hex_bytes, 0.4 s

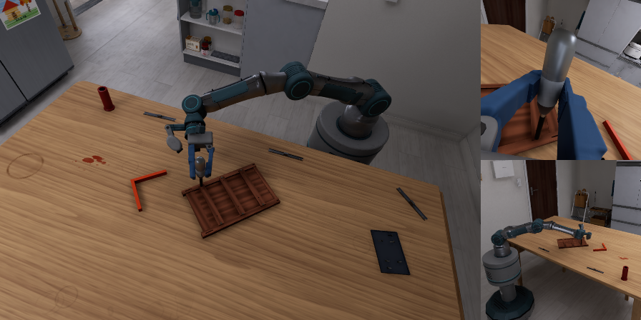R -80 733 499, 9 29 -95, -100 1 -10, 29. Base. Camera 887, 7 79 61, 100 -9 0

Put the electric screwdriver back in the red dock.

8008028158097C2800FFF800800800
